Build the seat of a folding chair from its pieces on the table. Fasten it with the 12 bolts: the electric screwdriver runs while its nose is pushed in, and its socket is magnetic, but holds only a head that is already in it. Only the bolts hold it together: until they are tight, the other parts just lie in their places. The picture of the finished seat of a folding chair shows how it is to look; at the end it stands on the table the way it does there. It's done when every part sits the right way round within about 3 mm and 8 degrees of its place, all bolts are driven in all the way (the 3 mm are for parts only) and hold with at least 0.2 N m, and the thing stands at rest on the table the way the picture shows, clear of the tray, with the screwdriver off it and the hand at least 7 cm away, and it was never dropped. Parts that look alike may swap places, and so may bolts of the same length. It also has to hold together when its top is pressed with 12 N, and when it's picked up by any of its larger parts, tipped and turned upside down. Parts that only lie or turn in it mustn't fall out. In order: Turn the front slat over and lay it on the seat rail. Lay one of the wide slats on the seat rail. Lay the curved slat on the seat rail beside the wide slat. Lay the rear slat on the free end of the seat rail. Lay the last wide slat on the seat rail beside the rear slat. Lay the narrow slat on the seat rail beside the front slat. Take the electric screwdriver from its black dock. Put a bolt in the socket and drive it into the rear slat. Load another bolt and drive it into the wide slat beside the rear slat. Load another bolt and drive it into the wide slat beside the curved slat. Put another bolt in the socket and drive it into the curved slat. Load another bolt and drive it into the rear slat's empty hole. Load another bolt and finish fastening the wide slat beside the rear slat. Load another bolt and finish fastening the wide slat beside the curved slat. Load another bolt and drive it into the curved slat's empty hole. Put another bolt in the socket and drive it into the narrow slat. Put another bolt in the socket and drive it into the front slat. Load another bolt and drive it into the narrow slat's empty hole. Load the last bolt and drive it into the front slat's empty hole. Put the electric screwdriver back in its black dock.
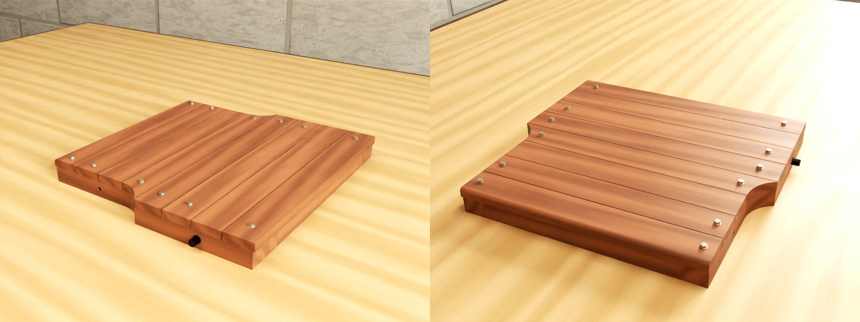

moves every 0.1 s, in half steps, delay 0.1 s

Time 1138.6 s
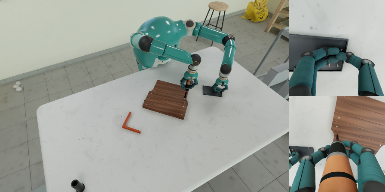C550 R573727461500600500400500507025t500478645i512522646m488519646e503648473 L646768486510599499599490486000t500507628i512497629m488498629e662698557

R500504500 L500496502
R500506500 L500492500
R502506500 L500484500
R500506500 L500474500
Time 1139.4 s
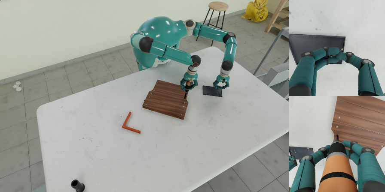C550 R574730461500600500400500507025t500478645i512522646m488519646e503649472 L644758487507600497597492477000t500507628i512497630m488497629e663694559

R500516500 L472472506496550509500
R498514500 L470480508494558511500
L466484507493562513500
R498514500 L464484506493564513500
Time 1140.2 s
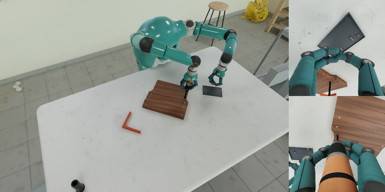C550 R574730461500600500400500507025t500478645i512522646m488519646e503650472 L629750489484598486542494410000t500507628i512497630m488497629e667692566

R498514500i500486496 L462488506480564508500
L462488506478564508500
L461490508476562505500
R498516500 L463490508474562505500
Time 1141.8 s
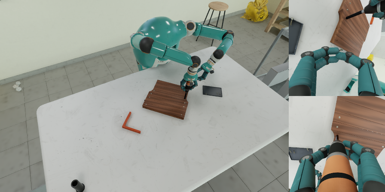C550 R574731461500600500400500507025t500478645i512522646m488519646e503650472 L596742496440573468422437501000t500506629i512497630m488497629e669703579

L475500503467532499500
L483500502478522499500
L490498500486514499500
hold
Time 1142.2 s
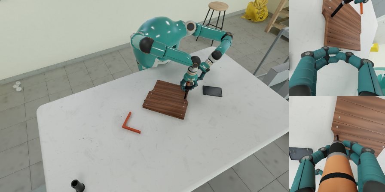C550 R574731461500600500400500507025t500478645i512522646m488519646e503650472 L591742497434567466425442532000t500506628i512497630m488498630e669707580

hold
R498514500
hold
R498514500
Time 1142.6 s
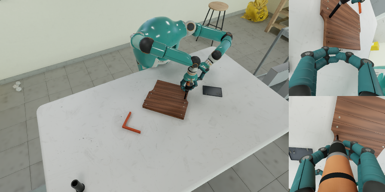C550 R574731461500600500400500507025t500478645i512522646m488519646e503650472 L591742497434567466425442532000t500506628i512497630m488498630e669707580

hold
R498514500
R498516500
hold
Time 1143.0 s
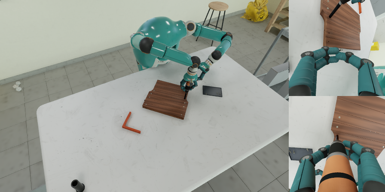C550 R574732461500600500400500507025t500478645i512522646m488519646e503650472 L591742497434567466425442532000t500506628i512497630m488498630e669707580

hold
hold
hold
hold
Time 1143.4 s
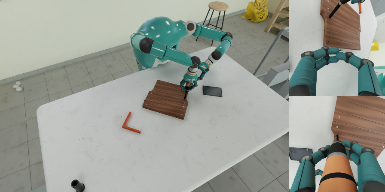C550 R574732461500600500400500507025t500478645i512522646m488519646e503651472 L591742497434567466425442532000t500506628i512497630m488498630e669707580

hold
R498514500
hold
hold
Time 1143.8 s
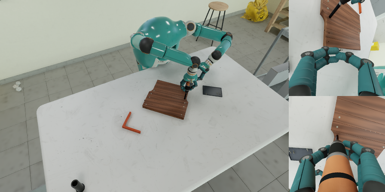C550 R573732461500600500400500506025t500478645i512522646m488519646e503651472 L591742497434567466425442532000t500506628i512497630m488498630e669707580

R498514500
hold
hold
hold
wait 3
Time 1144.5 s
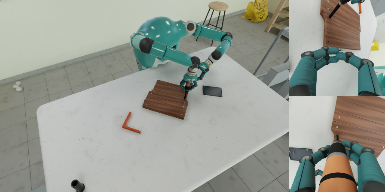C550 R573732461500600500400500507025t500478645i512522646m488519646e503651472 L591742497434567466425442532000t500506628i512497630m488498630e669707580

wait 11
R498510500500498500500
R498504500500496500500
R500498502500496500500
R500494502i500486495
R498492500
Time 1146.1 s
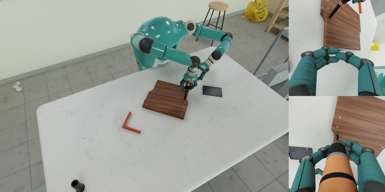C550 R573731462500600500400500505025t500478645i512522646m488519646e503650472 L591742496434567466425442532000t500506628i512497630m488498630e669707580

R498488500
R500486500
Rm500492497
Ri500487496
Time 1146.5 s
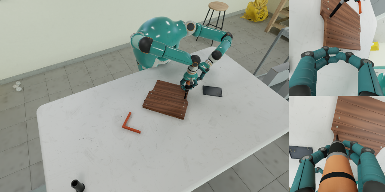C550 R573729461500600500400500505025t500478645i512522646m488519646e502650472 L591742496434567466425442532000t500506628i512497630m488498630e669707580

Rt500514495
hold
hold
hold
hold
hold
Rt500513495
hold
hold
hold
Rt500514495
hold
hold
hold
hold
hold
hold
hold
hold
hold
hold
hold
hold
hold
hold
hold
hold
hold
hold
hold
hold
hold
hold
hold
hold
hold
Rm500493497
hold
hold
Rm500492497
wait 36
R500492500
R500484500
R498470500
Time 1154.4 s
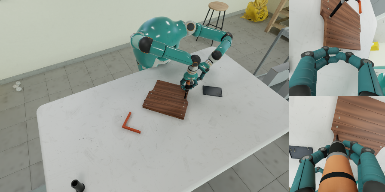C550 R573728461500600500400500505026t500478645i512522646m488519646e502649472 L591742496434567466425442532000t500506628i512497630m488498630e669707580

R495458503503500497500e486480507
R492446510506502489500
R484440519510506482500i500486495
R474440533515510470500
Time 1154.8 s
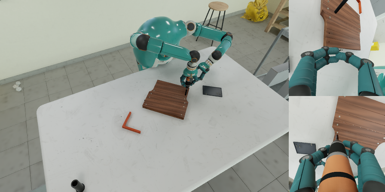C550 R572718464508600504401507507026t500478645i512522646m488519646e495645473 L591742496434567466425442532000t500506628i512497630m488498630e669707580

R466442542521512460500 L498500500
R458444550527514453500
R456450554529514449500
R459458548528512455500e375532518
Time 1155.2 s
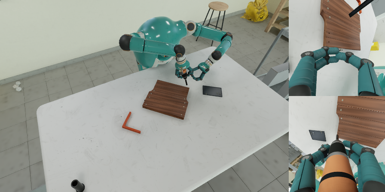C550 R565707473536592517408533518026t500478645i512522646m488519646e474646473 L591742496434567466425442532000t500506628i512497630m488498630e669707580

R464466541525510462500
R477476530520508474500
R486484517514504483500
R494494507
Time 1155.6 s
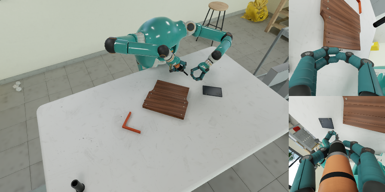C550 R559700481560575527421552532026t500478645i512522646m488519646e450653477 L591742496434567466425442532000t500506628i512497630m488498630e669708580

R497498503
R500498500500500500500
R500498500
hold
hold
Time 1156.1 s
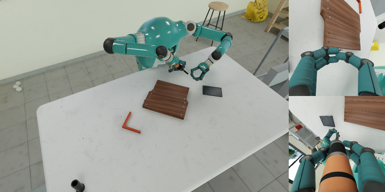C550 R559700482561574528421553532026t500478645i512522646m488519646e449654477 L591742496434567466425442532000t500506628i512497630m488498630e669708580

hold
hold
hold
hold
hold
hold
hold
hold
hold
hold
hold
hold
hold
hold
Rt500515494
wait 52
R500500500
R507508504
R517520508502502502500i500485495
R530532513503506503500
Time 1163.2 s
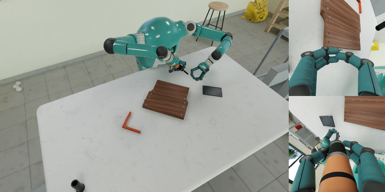C550 R561702482561574528421552533025t500478645i512522646m488519646e451654476 L591742496434567466425442532000t500506628i512497630m488498630e669708580

R537540518503506503500
R537542520503506503500
R533538517503506503500e542490487
R526528512
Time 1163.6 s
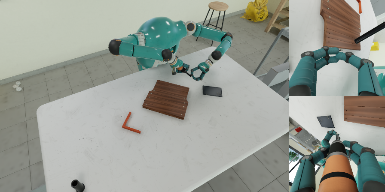C550 R569711486560575528422549538025t500478645i512522646m488519646e460653473 L591742496434567466425442532000t500506628i512497630m488498630e669707580

R517518506
R507512504502500502500
R504504501 L500496500
R502500500
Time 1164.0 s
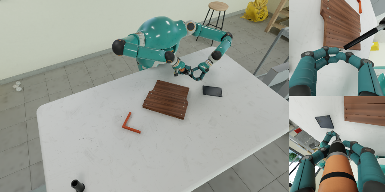C550 R571715487560575528421548539025t500478645i512522646m488519646e463653472 L591742496434567466425442532000t500506628i512497630m488498630e669707580

R502498500
Rm500492498
hold
hold
hold
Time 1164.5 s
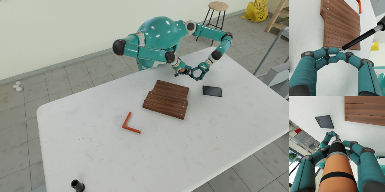C550 R571715487560575528421548539026t500478645i512522646m488519646e464653472 L591742496434567466425442532000t500506628i512497630m488498630e669707580

Ri500486495m500493497
hold
Rt500514495
hold
hold
hold
Rt500515495
hold
Rt500515494i500485495
hold
Rt500514495i500486495
hold
Rm500493498
hold
hold
hold
Rt500513495
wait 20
R500496500
hold
R500496498
hold
hold
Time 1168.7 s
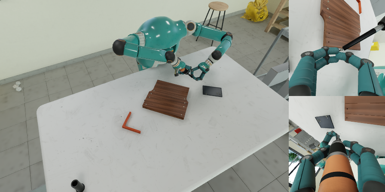C550 R572714487560575528421548539026t500478645i512522646m488519646e464653472 L591742496434567466425442532000t500506628i512497630m488498630e669707580

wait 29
Rt500514495
hold
hold
hold
hold
hold
Rt500513495
hold
hold
hold
Rt500514495
hold
hold
R503502503
R505504503
R504504501
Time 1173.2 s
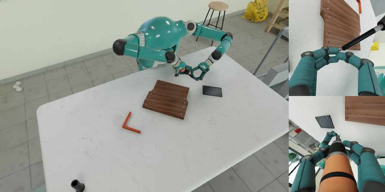C550 R572715487560575528421548539026t500478645i512522646m488519646e464653471 L591742496434567466425442532000t500506628i512497630m488498630e669707580

hold
Rt500513495 Lm500502499
hold
hold
hold
hold
hold
Rt500514495
hold
hold
hold
hold
hold
Rt500513495
hold
hold
hold
Rt500514495
hold
hold
hold
hold
hold
hold
hold
Rt500513495
hold
hold
hold
Rt500514495
hold
hold
hold
hold
hold
hold
hold
hold
Rt500513495
hold
hold
Rt500514495
hold
hold
hold
hold
hold
hold
hold
hold
hold
hold
hold
hold
hold
hold
hold
hold
hold
Ri500486496
hold
hold
Rt500513495
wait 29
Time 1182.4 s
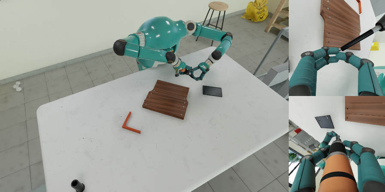C550 R572715487560575528421548539026t500478645i512523646m488519646e465653471 L591742496434567466425442532000t500506628i512497630m488498630e669707580

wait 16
L500502500t500497498i500502499
Lt500500499i500499500m500498500
Lt500503501i500495501m500494501
Lt500505501i500493501m500493501
Li500494501m500494501
hold
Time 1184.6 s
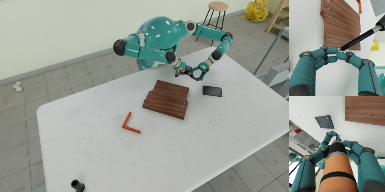C550 R572715487560575528421548539026t500478645i512523646m488519646e465653471 L591742496434567466425442532000t500509629i512492631m488492631e669707580

hold
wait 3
L500498502
R498494498 L503494503
R499492496497500505500 L512492503502498498500
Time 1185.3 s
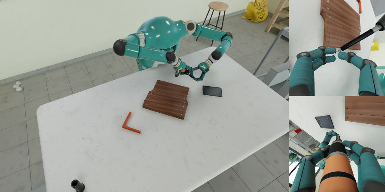C550 R572715487560575528421548539026t500478645i512523646m488519646e465653471 L591741497434567466425442532004t500511630i512490631m488490631e669707580

R502492492491500514500 L523494497511492494500
R508498490486500526500 L535500489521484488500
R518502483482498537500 L548514478533474481500
R525508481478498546500e608448519 L559528466543462472500
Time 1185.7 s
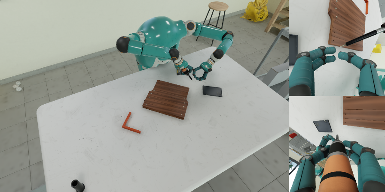C550 R573715485549584522415540535026t500478645i512523646m488519646e470649472 L597741495441574469419444519004t500511630i512490631m488490631e669704579

R529512480474498554500 L561542456548452467500
R529516482474498552500 L559552453549446463500
R526522485478498544500 L555558455543446462500
R519528488485498533500 L547558461534452464500
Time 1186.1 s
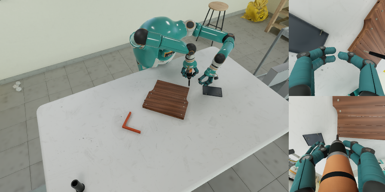C550 R578718480514599507405512529026t500478645i512522646m488519646e495640477 L611752486470594483410466471004t500511630i512490631m488490631e665700564

R510528492489498520500 L535550473522462472500
R505524495494500509500 L522540482514474481500
R502516498497500503500 L510530492506486489500
R500508500 L505520497501496494500
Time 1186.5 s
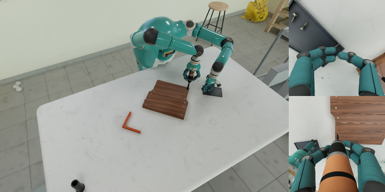C550 R580725479500600500404500528026t500478645i512522646m488519646e509641480 L618762481490599494417489445004t500511630i512490631m488490631e659701552

R500502500
L500502500500500500500
hold
hold
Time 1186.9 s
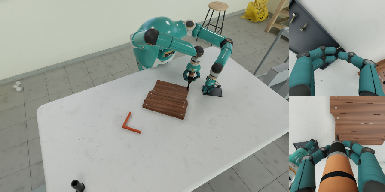C550 R580725478500600500404500527026t500478645i512522646m488519646e510641480 L619764481492599494417490445004t500511630i512490631m488490631e658702551

hold
hold
hold
hold
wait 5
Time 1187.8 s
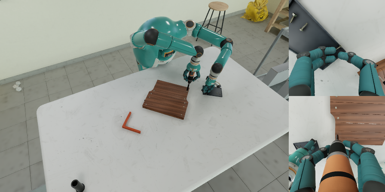C550 R580725478500600500404500527026t500478645i512522646m488519646e510641480 L619764481492599494417490445004t500511630i512490631m488490631e658702551

hold
hold
hold
hold
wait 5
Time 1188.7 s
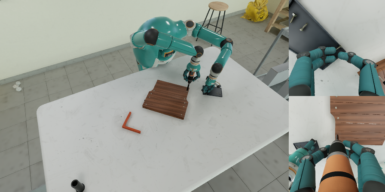C550 R580725478500600500404500527026t500478645i512522646m488519646e510641480 L619764481492599494417490445004t500511630i512490631m488490631e658702551

hold
hold
hold
hold
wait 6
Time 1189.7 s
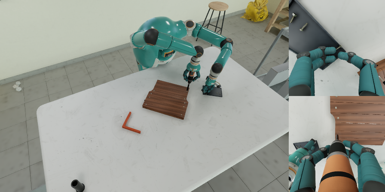C550 R580725479500600500404500527026t500478645i512522646m488519646e510641480 L619764481492599494417490445004t500511630i512490631m488490631e658702551

hold
hold
Rm500494498
hold
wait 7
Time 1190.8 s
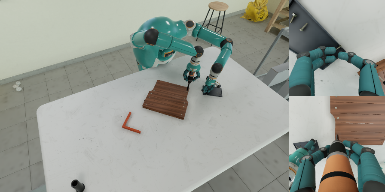C550 R580725478500600500404500527026t500478645i512522646m488519646e510641480 L619764481492599494417490445004t500511630i512490631m488490631e658702551

hold
hold
hold
hold
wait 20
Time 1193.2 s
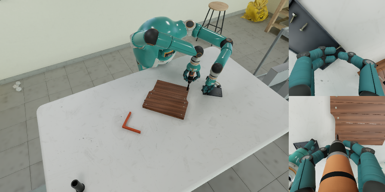C550 R580725478500600500404500527026t500478645i512522646m488519646e510641480 L619764481492599494417490445004t500511630i512490631m488490631e658702551

hold
hold
hold
hold
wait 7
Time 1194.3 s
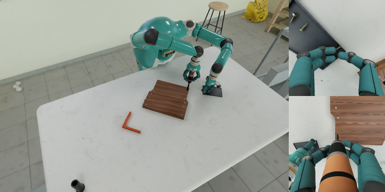C550 R580725478500600500404500527026t500478645i512522646m488519646e510641480 L619764481492599494417490445004t500511630i512490631m488490631e658702551

hold
hold
hold
hold
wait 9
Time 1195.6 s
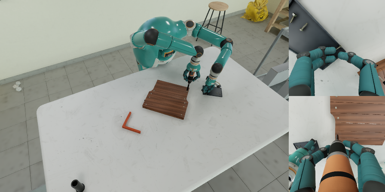C550 R580725478500600500404500527026t500478645i512522646m488519646e510641480 L619764481492599494417490445004t500511630i512490631m488490631e658702551

hold
hold
hold
hold
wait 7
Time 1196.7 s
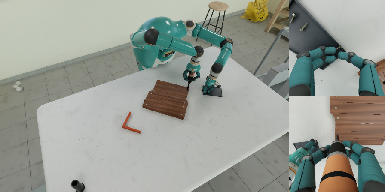C550 R580725478500600500404500527026t500478645i512522646m488519646e510641480 L619764481492599494417490445004t500511630i512490631m488490631e658702551

hold
Ri500486495
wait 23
R500500502 L500502500
R500506502 L500508500
R498508502 L500516500
L500520498
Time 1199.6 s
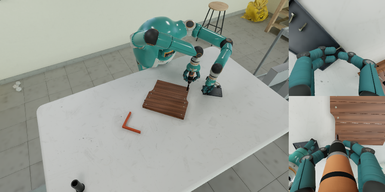C550 R580727479500600500404500527026t500478645i512522646m488519646e510642480 L619765481492599494417490445004t500511630i512490631m488490631e658703551

R500500500 L500518498500498500500
L500512500
L500508500
hold
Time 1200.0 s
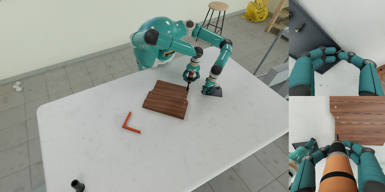C550 R580727479500600500404500527026t500478645i512522646m488519646e510642479 L619767481492599494418490444003t500511629i512491630m488491630e658704551

Lt500497500i500502501m500502501
Lt500495500i500504501m500504501
Lt500495500i500504501
Lt500500499i500499501m500499501
L498500502t500498499i500501500m500501500
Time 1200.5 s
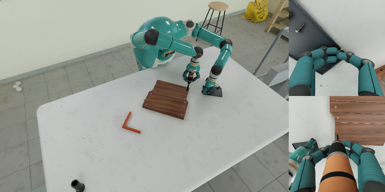C550 R580727479500600500404500527026t500478645i512522646m488519646e510642479 L619768481492599494418490444000t500506629i512495630m488495630e658704551

L498506502t500496498i500502499m500502499
Lt500495498i500503499m500503499
Lt500498499i500502500m500502500
Li500501500m500501500
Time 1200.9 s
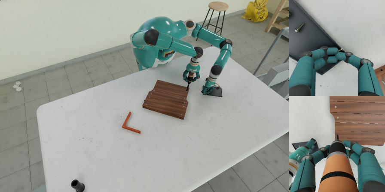C550 R580727479500600500404500527026t500478645i512522646m488519646e510642479 L619768481492599494418490444000t500505628i512495629m488496629e658704551

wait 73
R500500500 L498502500
R500504500e503498503 L498500500
R500508500 L498494500
R500506500 L498486500
